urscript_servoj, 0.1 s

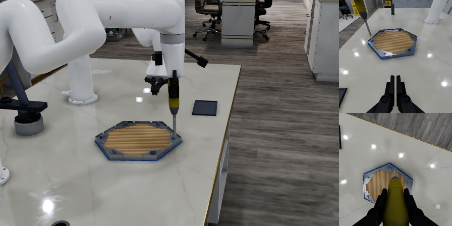R joints 161 -49 -103 88 -48 81 43, 550 -15 205, 0 1 -100, 30 -95 -1, 34. L joints -54 13 34 142 52 66 -149, 409 276 94, 0 -85 -52, -100 0 0, 4. Camera 814 -1153 620, -22 89 -39, 97 23 -2
servoj([2.8045, -0.8576, -1.7944, 1.5386, -0.8389, 1.4137, 0.7533]) # right
rq_move(157) # right
servoj([-0.9511, 0.2211, 0.5890, 2.4771, 0.9155, 1.1564, -2.6061]) # left
rq_move(244) # left

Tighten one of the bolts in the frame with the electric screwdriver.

servoj([2.7987, -0.9106, -1.7362, 1.5207, -0.8939, 1.4627, 0.3328]) # right
rq_move(254) # right
rq_move(235) # left
